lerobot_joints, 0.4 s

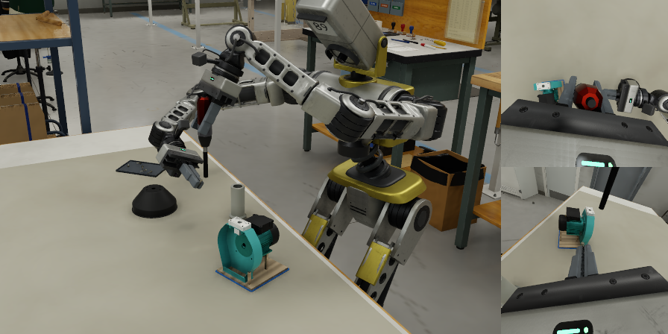R joints 71 54 -78 89 146 -48 77, 513 -113 157, 15 93 -33, 91 0 42, 3. L joints 100 1 -61 67 64 -101 45, 551 -42 330, 48 -12 -87, -26 -97 -1, 30. Torso joints 312. Base. Camera 1278 920 724, -62 -68 -38, -74 67 1
{"right_j1.pos": 70.9, "right_j2.pos": 54.0, "right_j3.pos": -77.6, "right_j4.pos": 88.8, "right_j5.pos": 146.2, "right_j6.pos": -48.3, "right_j7.pos": 76.7, "right_grip.pos": 2, "left_j1.pos": 99.8, "left_j2.pos": 0.7, "left_j3.pos": -61.1, "left_j4.pos": 67.2, "left_j5.pos": 64.2, "left_j6.pos": -101.1, "left_j7.pos": 44.6, "left_grip.pos": 27, "t1.pos": 312.2, "forward.pos": 0.0, "left.pos": 0.0, "turn_left.pos": 0.0}

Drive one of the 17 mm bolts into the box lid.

{"right_j1.pos": 62.3, "right_j2.pos": 44.0, "right_j3.pos": -65.9, "right_j4.pos": 84.6, "right_j5.pos": 143.3, "right_j6.pos": -45.6, "right_j7.pos": 99.3, "right_grip.pos": 5, "left_j1.pos": 99.7, "left_j2.pos": 0.8, "left_j3.pos": -61.1, "left_j4.pos": 67.5, "left_j5.pos": 64.1, "left_j6.pos": -101.1, "left_j7.pos": 44.8, "left_grip.pos": 0, "t1.pos": 314.2, "forward.pos": -0.2, "left.pos": 0.0, "turn_left.pos": 0.0}
